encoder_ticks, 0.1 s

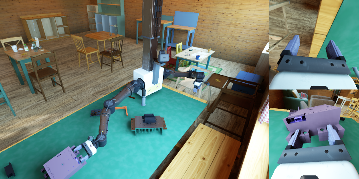R joints 72 80 -82 43 0 -50 -99, 378 -990 111, 5 -100 -3, -95 -6 32, 72. L joints 56 68 -36 123 92 -115 60, 399 369 90, 1 0 -100, 18 -98 0, 82. Torso joints 92. Base. Camera 1114 -1143 1024, -65 55 -53, 64 76 0
2868,2957,1114,2537,2048,1481,924,72,2691,2821,1636,3452,3091,740,2733,82,92,0,0,2048

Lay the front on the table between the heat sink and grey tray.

2869,2951,1114,2517,2041,1481,926,61,2690,2821,1635,3454,3092,741,2735,82,92,0,0,2048
